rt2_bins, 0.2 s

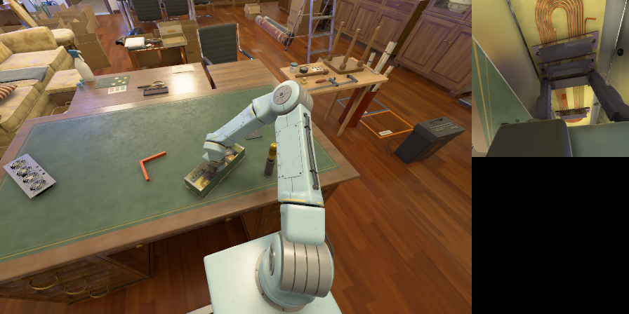R 530 80 793, -1 0 -100, 83 56 -1, 51. Base. Camera 14 161 1522, 62 -20 -76, -30 -95 0

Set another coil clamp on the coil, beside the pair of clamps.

0 128 128 128 128 128 128 37 128 128 128
